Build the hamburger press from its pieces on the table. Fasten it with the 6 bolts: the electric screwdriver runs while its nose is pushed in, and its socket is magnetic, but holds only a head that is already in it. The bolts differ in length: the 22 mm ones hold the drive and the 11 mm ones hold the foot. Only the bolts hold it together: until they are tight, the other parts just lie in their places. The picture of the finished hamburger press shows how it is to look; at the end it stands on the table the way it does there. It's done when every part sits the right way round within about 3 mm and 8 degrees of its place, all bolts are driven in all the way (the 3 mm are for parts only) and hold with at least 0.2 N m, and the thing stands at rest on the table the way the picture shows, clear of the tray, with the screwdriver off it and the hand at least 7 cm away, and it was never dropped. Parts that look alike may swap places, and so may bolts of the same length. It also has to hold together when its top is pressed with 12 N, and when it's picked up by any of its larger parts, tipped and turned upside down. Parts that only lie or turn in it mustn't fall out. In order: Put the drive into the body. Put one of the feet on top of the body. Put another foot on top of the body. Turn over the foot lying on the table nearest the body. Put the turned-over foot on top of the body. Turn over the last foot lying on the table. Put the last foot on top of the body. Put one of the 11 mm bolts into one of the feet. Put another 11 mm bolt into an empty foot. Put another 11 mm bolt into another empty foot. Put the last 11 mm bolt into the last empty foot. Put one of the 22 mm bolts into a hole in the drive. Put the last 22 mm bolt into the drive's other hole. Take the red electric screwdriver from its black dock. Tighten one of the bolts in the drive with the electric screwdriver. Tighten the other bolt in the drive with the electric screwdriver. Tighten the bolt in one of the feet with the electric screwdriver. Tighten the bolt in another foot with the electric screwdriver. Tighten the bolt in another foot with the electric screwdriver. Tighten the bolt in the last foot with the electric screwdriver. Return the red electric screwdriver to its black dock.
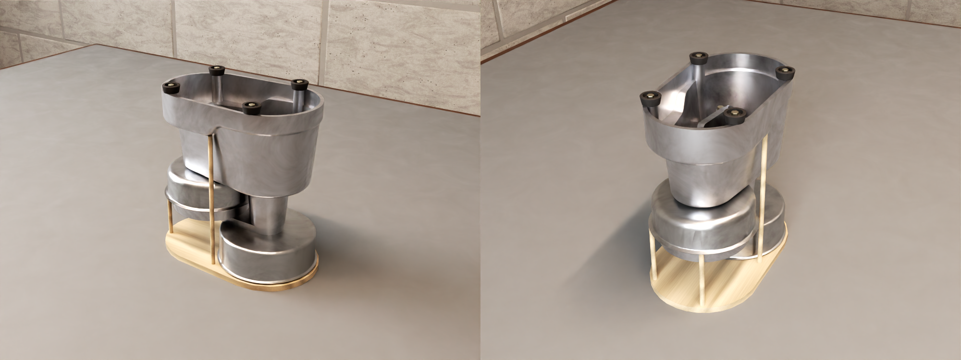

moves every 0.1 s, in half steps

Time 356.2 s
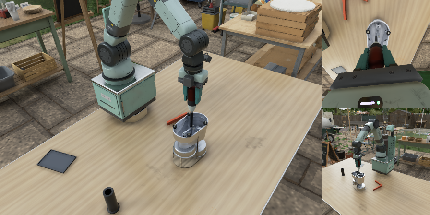C538 R521642438500600500586500449037e471538485

hold
R500506500
R500506500
hold
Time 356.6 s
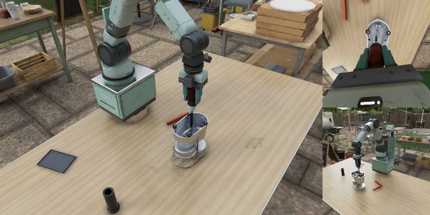C538 R521642438500600500586500449037e472538485

hold
R500506500
hold
hold
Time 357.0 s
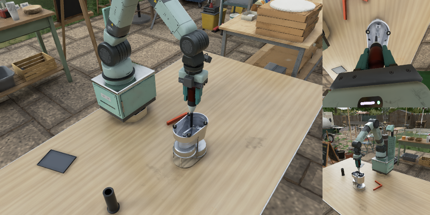C538 R521642438500600500586500449037e472538484

R500506500
hold
hold
R498506501
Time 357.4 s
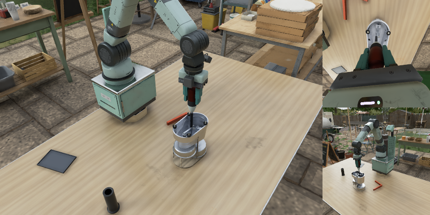C538 R521642438500600500586500449037e472538484

hold
hold
R500506500
hold
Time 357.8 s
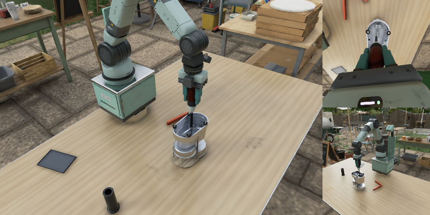C538 R521643438500600500586500449037e472538485

hold
hold
R500506500
hold
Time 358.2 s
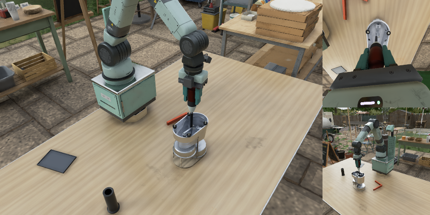C538 R521643438500600500586500449037e472538484

hold
R500506500
hold
hold
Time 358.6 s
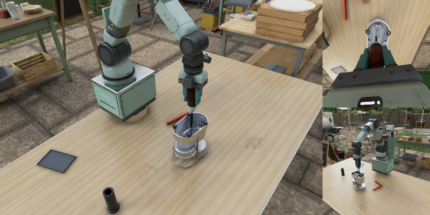C538 R521643438500600500586500449037e472538484

hold
R500508500
hold
hold
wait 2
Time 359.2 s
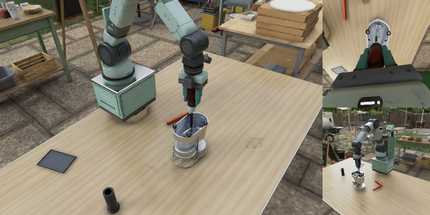C538 R521643438500600500586500449037e472538484

hold
hold
hold
hold
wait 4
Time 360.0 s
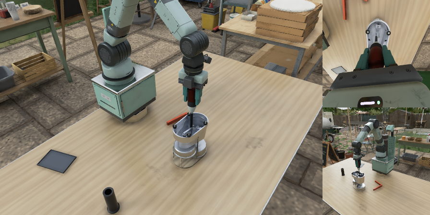C538 R521643438500600500586500448037e472538484

hold
hold
hold
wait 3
R500502500
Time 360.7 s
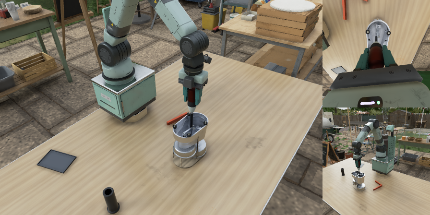C538 R521643438500600500586500448037e472538484

R500492500
R502484499
R502476499
R502468499
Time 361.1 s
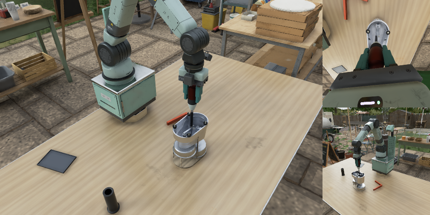C538 R521640438500600500586500448037e471538485

R500470500
R500470500
R500460500
R500460509
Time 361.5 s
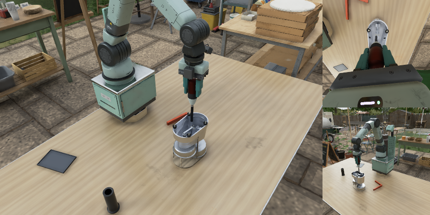C538 R521632438500600500586500448037e468536487

R497472523
R496482537
R494490546
R494496542
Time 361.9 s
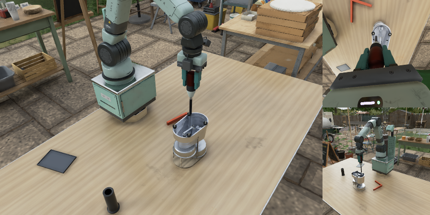C538 R521629445500600500586500448037e464534492

R496502530
R499502518
hold
hold
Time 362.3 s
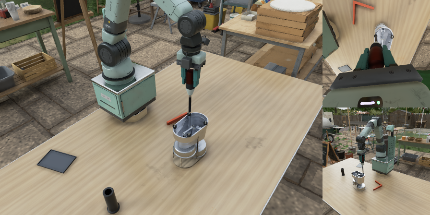C538 R520630449500600500586500448037e463533494

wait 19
R498500501
R498504501
R500504500
R500504500
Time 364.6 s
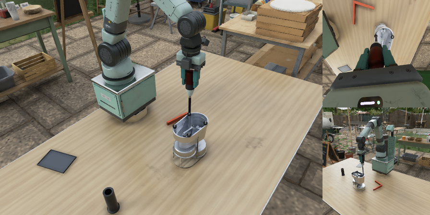C538 R520631449500600500586500448037e463533493

R500502500
R500502500
R500502500
hold
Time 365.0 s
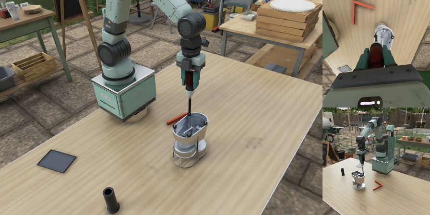C538 R520632449500600500586500448037e464533493

R500500500
R500500500
hold
R498502501
hold
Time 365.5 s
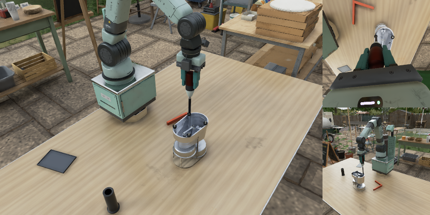C538 R520632449500600500586500449037e464533493

hold
hold
hold
hold
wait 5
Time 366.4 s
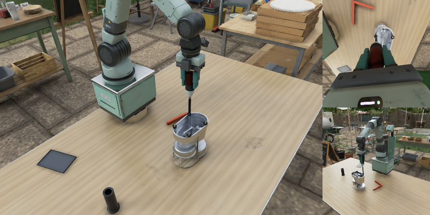C538 R520632449500600500586500448037e463533493

hold
hold
hold
hold
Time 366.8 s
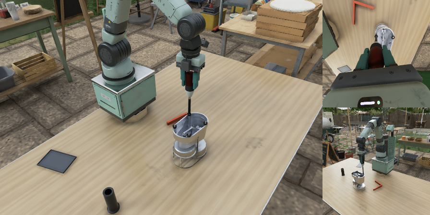C538 R520632450500600500586500449037e464533493

R498498501
R497500503
hold
R498502501
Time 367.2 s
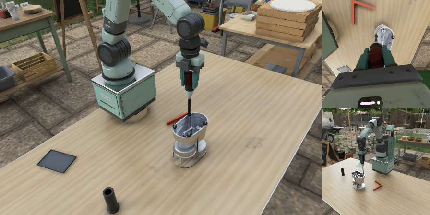C538 R519632450501600499586499448037e463533494

hold
R500504500
R500506500
hold
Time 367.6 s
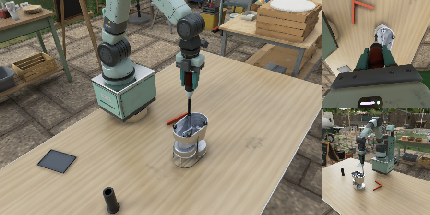C538 R520633450501600500586499449037e463533493

hold
R498504501
hold
hold
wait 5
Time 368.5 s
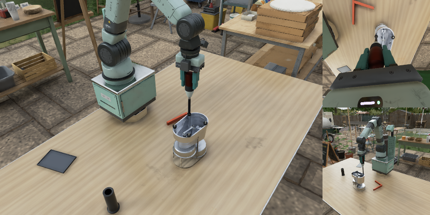C538 R519633450501600500586499449037e463533493

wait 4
R500500500
R500498500
R500496500
hold
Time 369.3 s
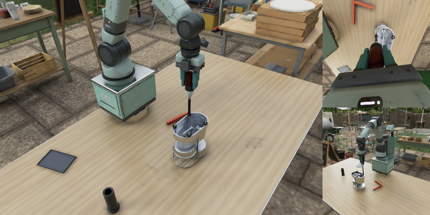C538 R520632450500600500586499448037e463533493

R504498498
R504500498
R499500503
hold
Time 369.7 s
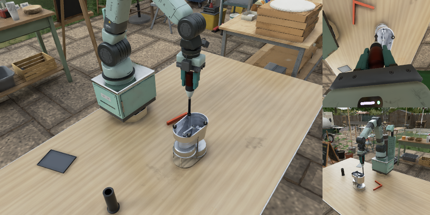C538 R520632450500600500586500448037e464533493

R497500499
hold
R502500499
R503500503
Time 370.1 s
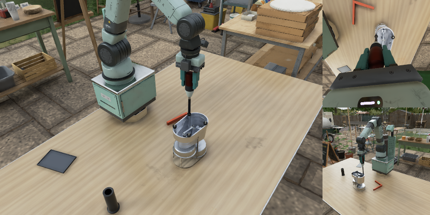C538 R520632450500600500586500448037e464533493

R498500501
R496500500
R497500499
hold
